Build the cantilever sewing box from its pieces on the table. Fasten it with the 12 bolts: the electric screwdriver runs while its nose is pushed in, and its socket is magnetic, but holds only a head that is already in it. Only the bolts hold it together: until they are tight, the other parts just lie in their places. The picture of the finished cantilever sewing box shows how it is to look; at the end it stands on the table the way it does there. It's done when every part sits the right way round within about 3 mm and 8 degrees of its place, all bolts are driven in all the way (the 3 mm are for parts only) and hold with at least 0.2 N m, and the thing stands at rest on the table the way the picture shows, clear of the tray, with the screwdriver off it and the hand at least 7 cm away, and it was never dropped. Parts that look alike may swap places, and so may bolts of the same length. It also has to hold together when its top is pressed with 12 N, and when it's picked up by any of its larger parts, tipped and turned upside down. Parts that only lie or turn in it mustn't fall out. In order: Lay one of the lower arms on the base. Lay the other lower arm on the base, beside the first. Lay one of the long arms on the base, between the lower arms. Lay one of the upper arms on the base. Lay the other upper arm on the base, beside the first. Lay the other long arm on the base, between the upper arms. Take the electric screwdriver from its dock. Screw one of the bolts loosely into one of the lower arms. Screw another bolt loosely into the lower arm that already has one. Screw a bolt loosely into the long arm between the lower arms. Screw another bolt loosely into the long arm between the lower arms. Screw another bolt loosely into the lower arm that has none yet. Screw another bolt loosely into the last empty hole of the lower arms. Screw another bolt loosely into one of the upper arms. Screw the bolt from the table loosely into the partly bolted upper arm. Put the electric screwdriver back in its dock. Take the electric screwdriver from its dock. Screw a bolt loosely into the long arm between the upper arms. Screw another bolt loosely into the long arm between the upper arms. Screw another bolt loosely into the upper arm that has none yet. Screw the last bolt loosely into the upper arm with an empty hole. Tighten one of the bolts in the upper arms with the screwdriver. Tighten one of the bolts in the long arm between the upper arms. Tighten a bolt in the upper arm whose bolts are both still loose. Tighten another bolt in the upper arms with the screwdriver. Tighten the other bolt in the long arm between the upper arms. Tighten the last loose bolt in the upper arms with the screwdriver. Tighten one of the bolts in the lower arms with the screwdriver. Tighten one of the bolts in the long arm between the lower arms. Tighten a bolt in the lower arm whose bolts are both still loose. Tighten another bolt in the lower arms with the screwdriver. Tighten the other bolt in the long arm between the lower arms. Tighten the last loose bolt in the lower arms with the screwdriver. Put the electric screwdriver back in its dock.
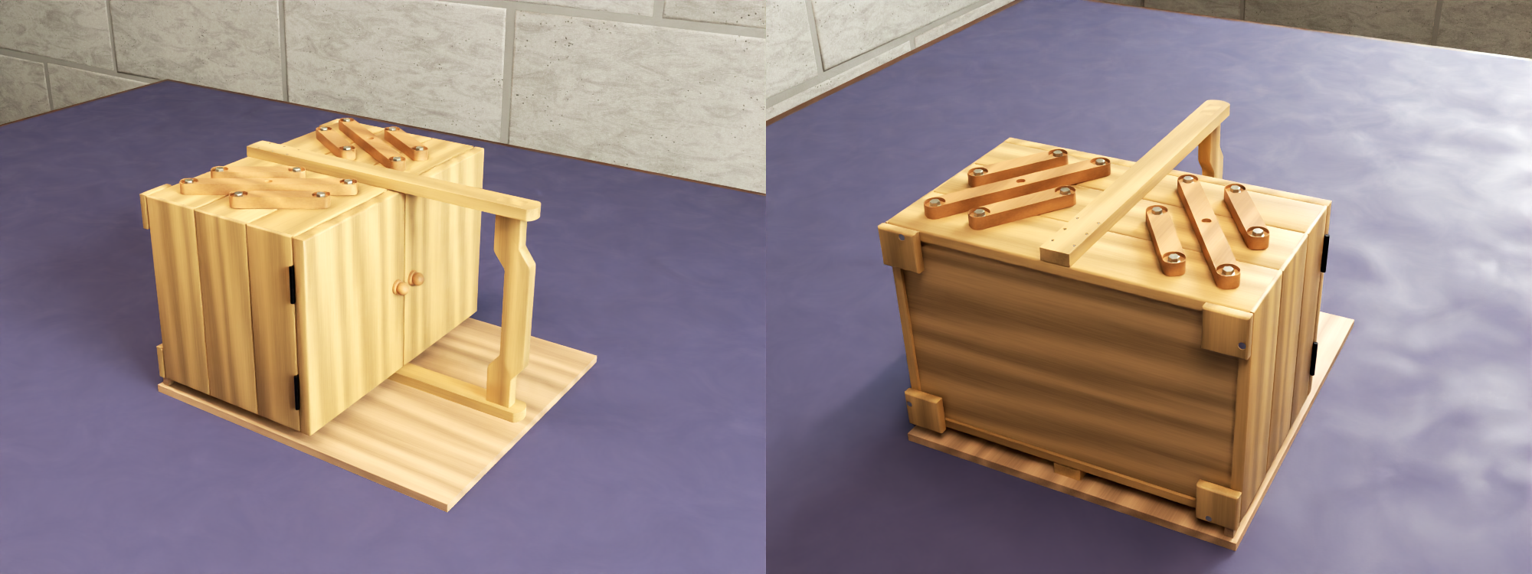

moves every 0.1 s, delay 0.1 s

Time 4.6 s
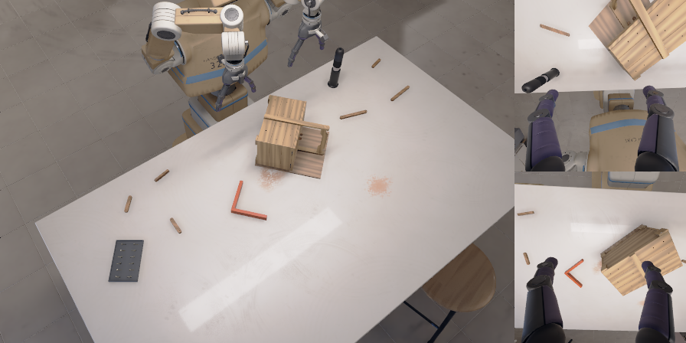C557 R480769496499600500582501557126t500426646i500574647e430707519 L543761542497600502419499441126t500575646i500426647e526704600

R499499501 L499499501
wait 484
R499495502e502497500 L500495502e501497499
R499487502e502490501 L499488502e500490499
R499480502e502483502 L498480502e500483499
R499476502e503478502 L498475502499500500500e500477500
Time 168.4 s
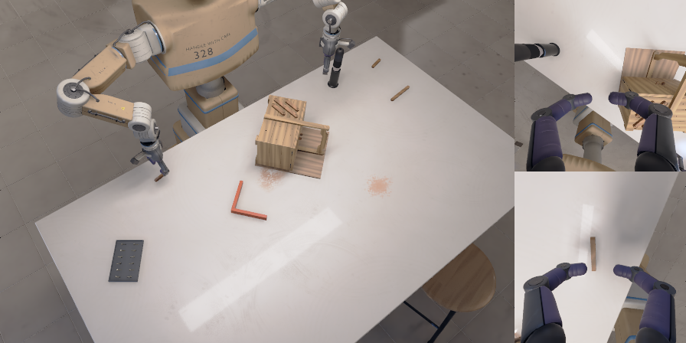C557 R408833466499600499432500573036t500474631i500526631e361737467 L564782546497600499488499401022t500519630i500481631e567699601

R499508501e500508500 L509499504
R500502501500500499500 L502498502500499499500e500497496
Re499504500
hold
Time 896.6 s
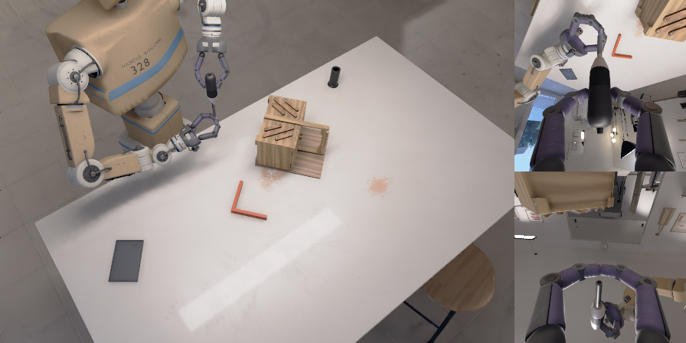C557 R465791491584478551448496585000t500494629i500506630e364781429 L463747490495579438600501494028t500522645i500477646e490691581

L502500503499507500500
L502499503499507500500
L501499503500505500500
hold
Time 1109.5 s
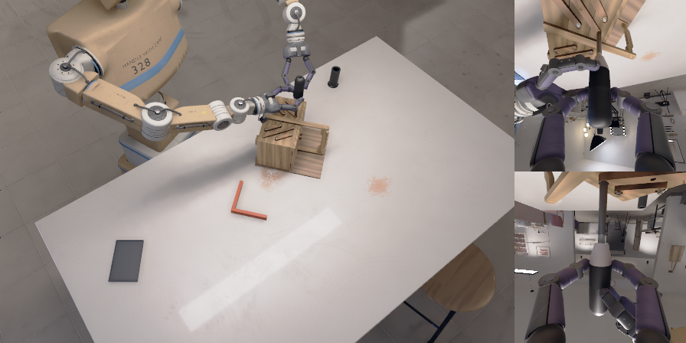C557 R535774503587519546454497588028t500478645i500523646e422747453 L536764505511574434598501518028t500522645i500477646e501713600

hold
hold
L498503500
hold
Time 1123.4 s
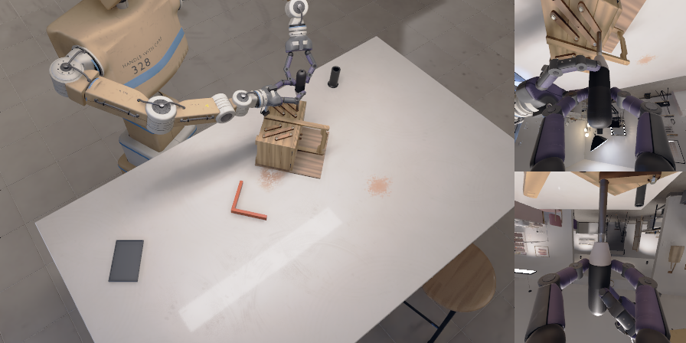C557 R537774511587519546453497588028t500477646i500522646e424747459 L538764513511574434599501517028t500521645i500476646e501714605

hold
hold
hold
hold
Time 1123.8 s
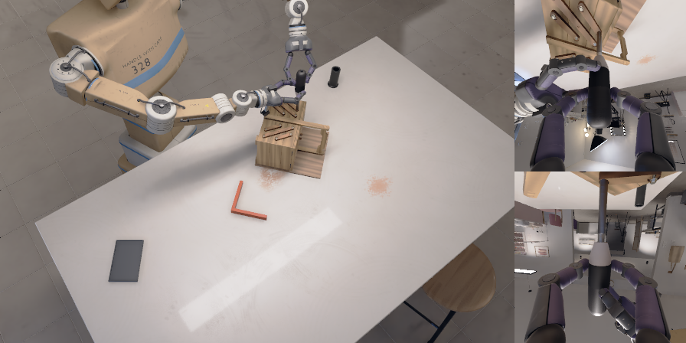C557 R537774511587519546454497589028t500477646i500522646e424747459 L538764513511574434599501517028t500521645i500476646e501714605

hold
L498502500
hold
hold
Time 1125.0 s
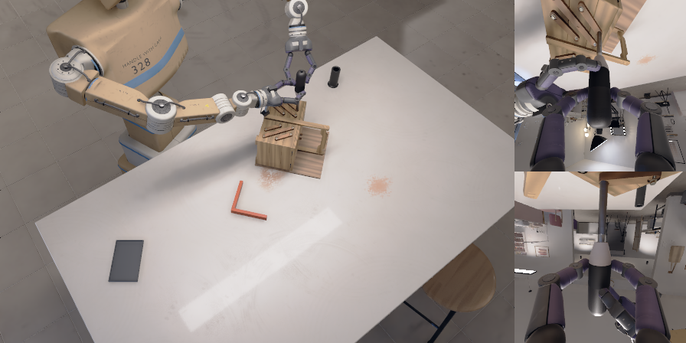C557 R537774511587519546454497589028t500477646i500522646e424748459 L538765513511574434599501517028t500521645i500477646e501714605

hold
hold
hold
hold
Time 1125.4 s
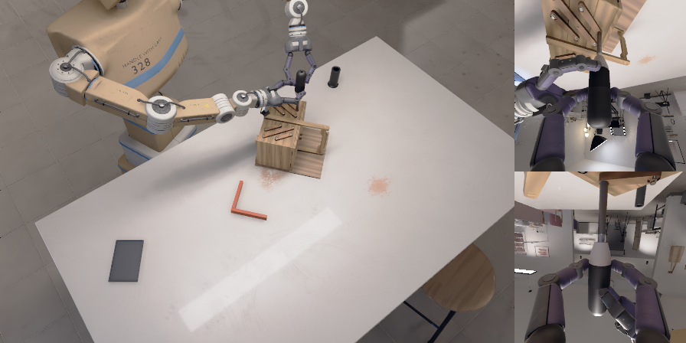C557 R537774511587519546454497589028t500477645i500522646e424748459 L538765513511574434599501517028t500521645i500477646e501714605

Rt500525489i500465483
Rt500511497i500484495 L498501500t500474489
R497496500t500499500i500501500 L498500500
R497494500t500497500i500502500 L498498500i500542477
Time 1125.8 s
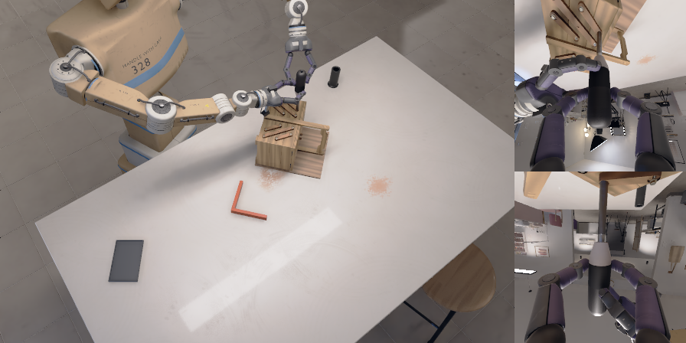C557 R537774511587519546454497589029t500477646i500523646e424747459 L538765513511574434598501517028t500521645i500477646e501714605

R498494500t500496500i500504500 L498498500
Rt500491500i500509500 L498498500
R498497500i500509500
Rt500495500 Lt500473488
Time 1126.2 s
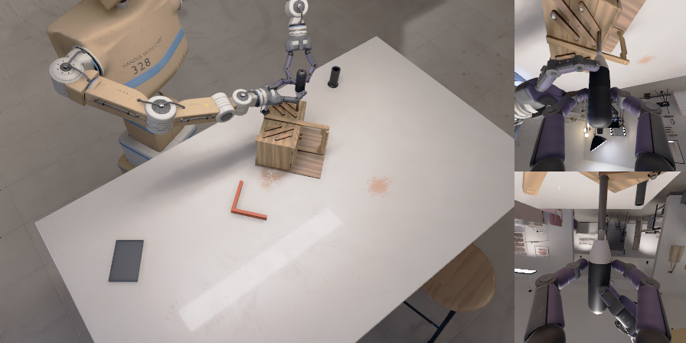C557 R537773511587519546454497588039t500471646i500527646e424747459 L538764513511575434598501517028t500522645i500477646e501713605

Ri500503500
hold
hold
hold
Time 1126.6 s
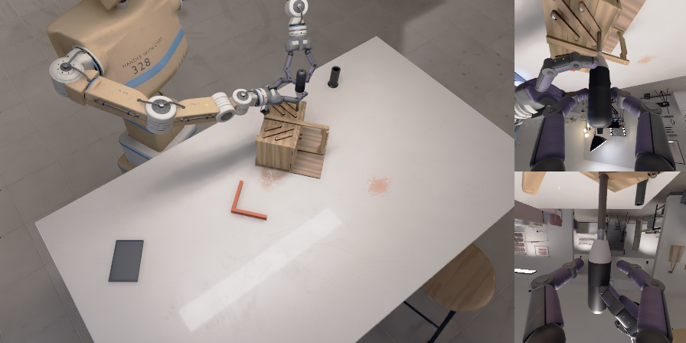C557 R537773511587519546454497588050t500466646i500533646e424747459 L538764513511575434598501517028t500522645i500477646e501713605

hold
hold
hold
hold
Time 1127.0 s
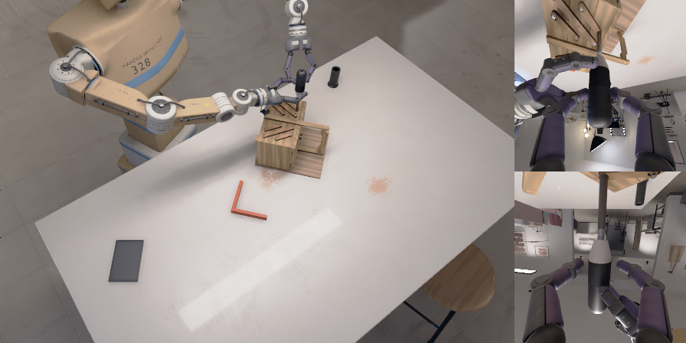C557 R537773511587519546454497589050t500466646i500533646e424747459 L538764513511575434598501517028t500522645i500477646e501713605

hold
hold
hold
hold
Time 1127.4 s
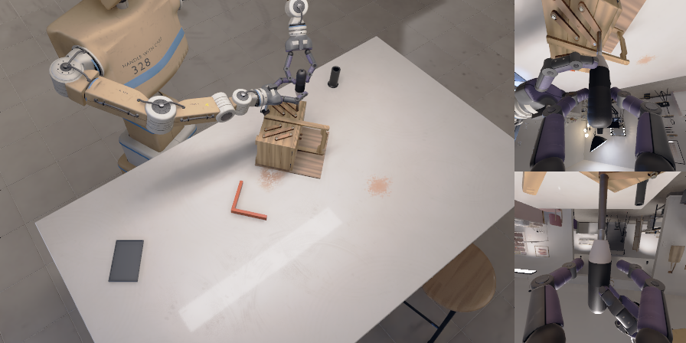C557 R537773511587519546454497589050t500466646i500533646e424747459 L538764513511575434598501517028t500522645i500477646e501713605

hold
hold
hold
hold
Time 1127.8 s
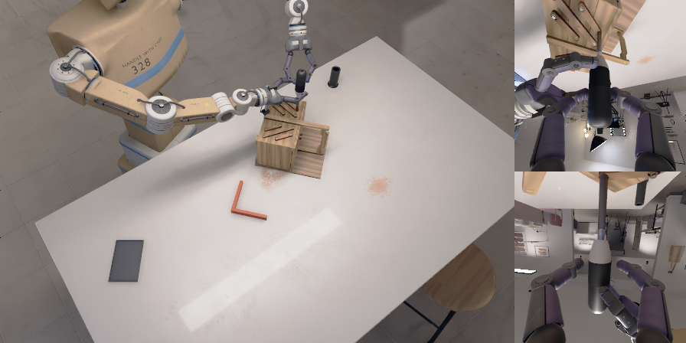C557 R537773511587519546454497589050t500466646i500533646e424747459 L538764513511575434598501517028t500522645i500477646e501713605

R498497499 L498498499
R498492500 L498493499
R496487502e502490499 L496488502
R490485508 L490483508
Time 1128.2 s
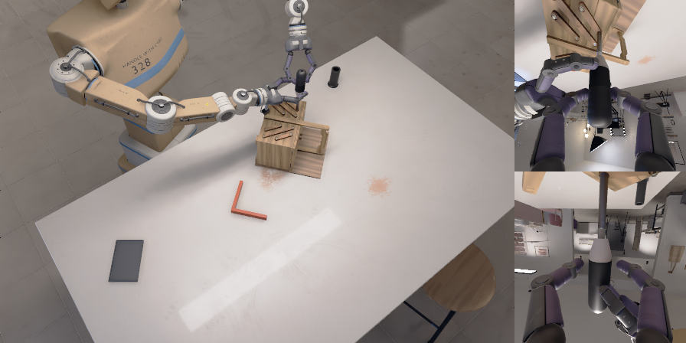C557 R537772511587519546454497589050t500466646i500533646e424746458 L538764513511575435598501517028t500522645i500477646e501713605

R483487515 L483484515
R479491520 L478490520e495497524
R480495520 L478497521500500500500
R485500514 L485501515
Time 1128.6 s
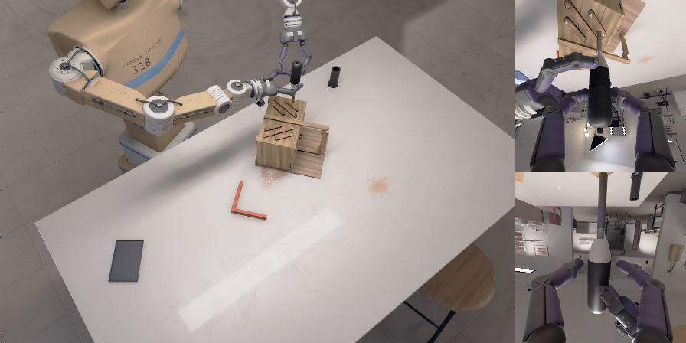C557 R532767517587519546454497589050t500466646i500533646e424743455 L533759519511575434598501518028t500522645i500477646e499711613

R491503508 L492502508
R495503502 L496502502
R497502500 L498501501
R498502499 L498500500
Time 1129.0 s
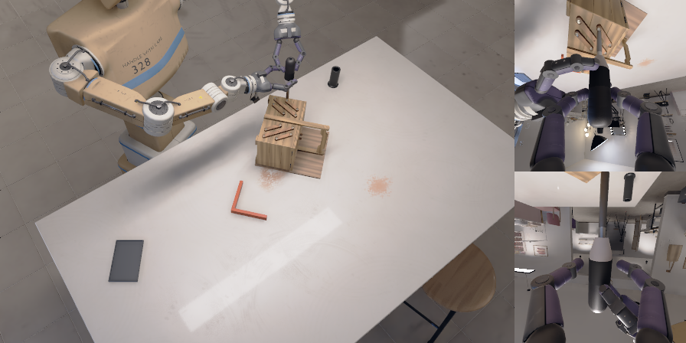C557 R528768521587519546454497589050t500466646i500533646e423744454 L529760523511575434598501518028t500522645i500477646e498712619

R498501500 L498500500
R497500500 L498500500
hold
R498499499
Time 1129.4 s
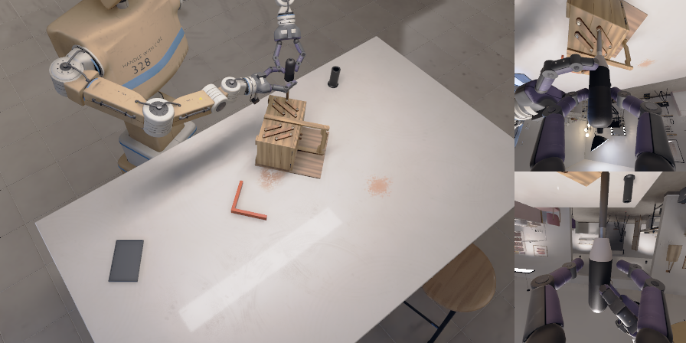C557 R528769521587519546454497588050t500466646i500533646e423745455 L529761523511575434598501517028t500522645i500477646e498713619

hold
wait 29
R498499500 L498498500
R498501499 L498499499
R497502499 L498500498
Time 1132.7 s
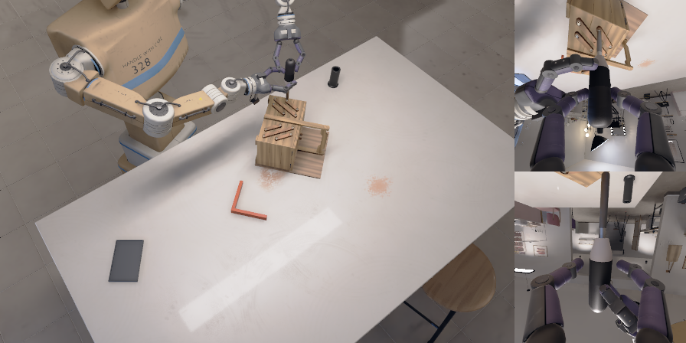C557 R528770521587519546454497589050t500466646i500533646e423745455 L529761523511575434598501517028t500522645i500477646e499713619

R497501499 L498500499
R497501500 L498500500
R498501500 L499500500
R498500500 L499500500
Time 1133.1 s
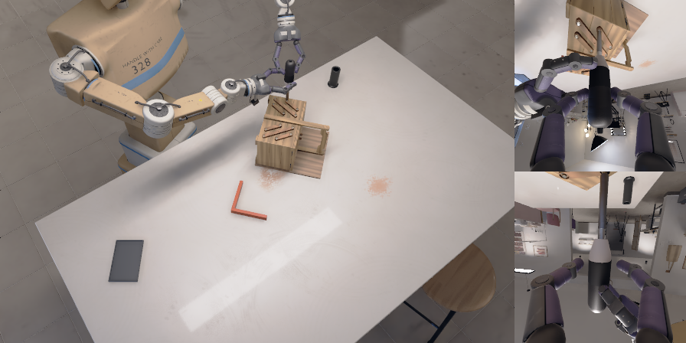C557 R528771521587519546454497589050t500466646i500533646e423746454 L529762523511575434598501517028t500522645i500477646e499713618

R498500500 L498501500
R499501500
R499501500 L498502500
R499501499 L498504500
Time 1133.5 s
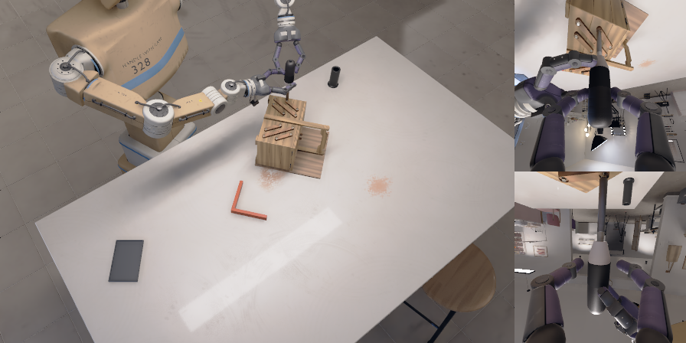C557 R528772521587519546454497589050t500466646i500533646e423747455 L529763523511574434598501517028t500522645i500477646e499714618

R499501499 L498505500
R498501500
R498501500 L498504501
hold
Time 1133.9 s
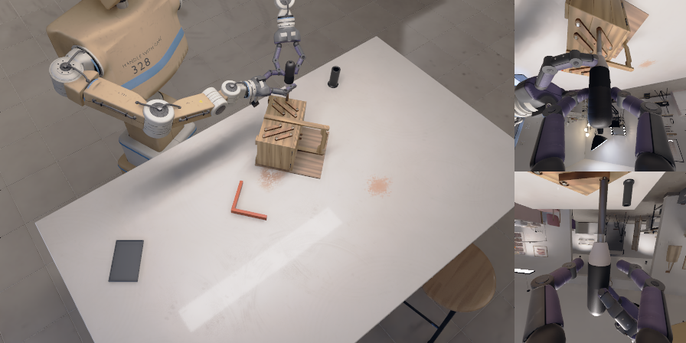C557 R528774521587519546454497589050t500466646i500533646e423748456 L529764523511574434598501517028t500522645i500477646e499714619

hold
Rt500505500i500495500
Li500541478
Rt500505500
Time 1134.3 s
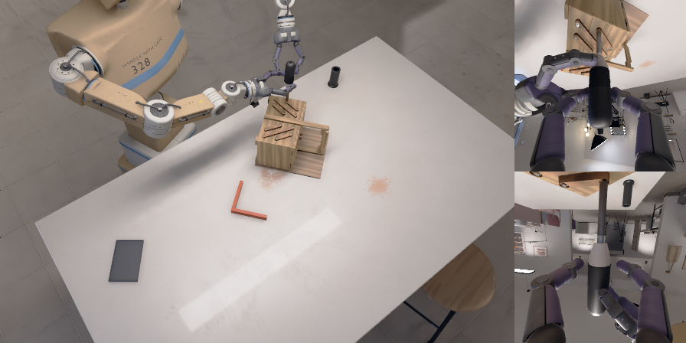C557 R528774521587519546454497588049t500467646i500533646e423748456 L529764523511574434598501518028t500522645i500477646e499714619

Rt500505500i500495500
Rt500505500i500495500
Rt500505500
Rt500499500i500495500 L498502500
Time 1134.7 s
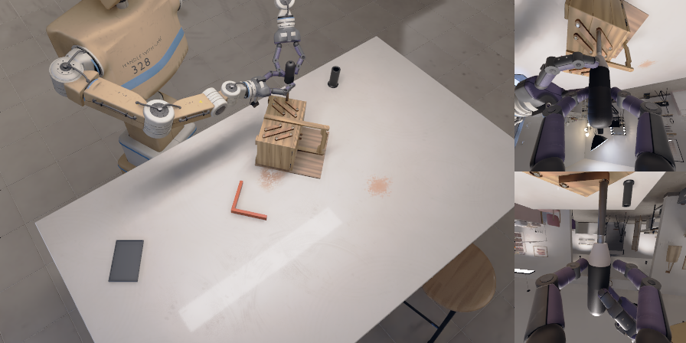C557 R528774521587519546454497589036t500474646i500526646e423748456 L529764523511574434598501518028t500522645i500477646e499714619

R497498500t500499500i500496500
Rt500501500i500499500
Rt500513496i500486495
Rt500524491i500471487
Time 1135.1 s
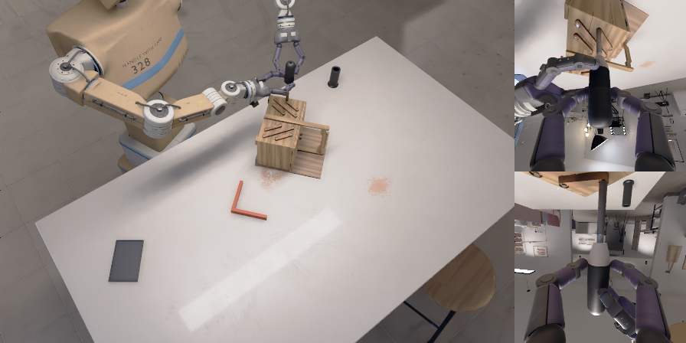C557 R528774521587519546454497589033t500473646i500523647e423748455 L529764523511574434598501518028t500522645i500477646e499714619

Rt500531486i500461478 L498503500
R498499500t500529487i500461479
R498498500t500529487
hold
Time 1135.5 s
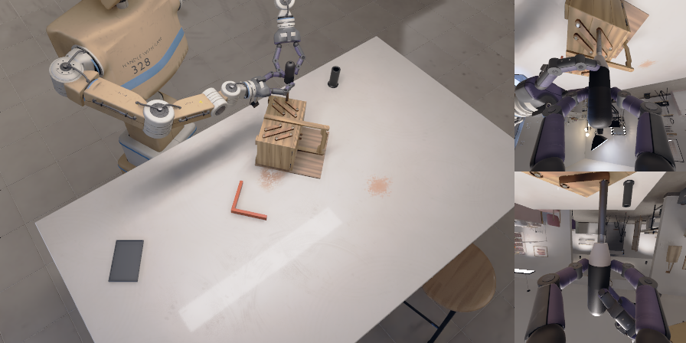C557 R528774521587519546454497589028t500476645i500521645e423748456 L529764523511574434598501517028t500522645i500477646e499715619

R498498500
hold
hold
hold
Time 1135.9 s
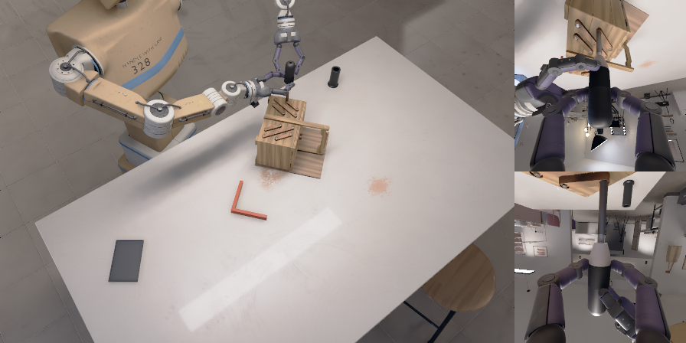C557 R528774521587519546453497588028t500476645i500521645e423748456 L529764523511574434598501517028t500522645i500477646e499715619

hold
hold
hold
hold
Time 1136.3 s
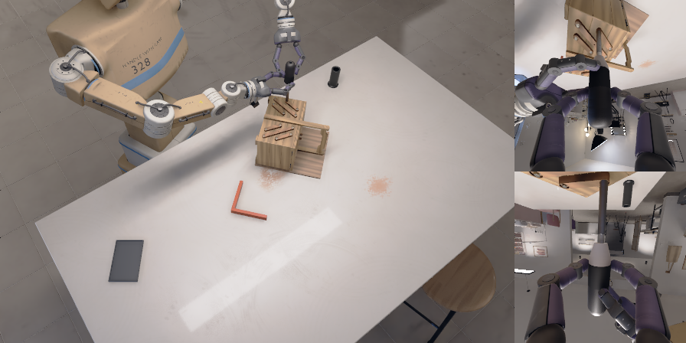C557 R528774521587519546453497588028t500476645i500521645e423748456 L529764523511574434598501517028t500522645i500477646e499715619

hold
L498503500
hold
hold
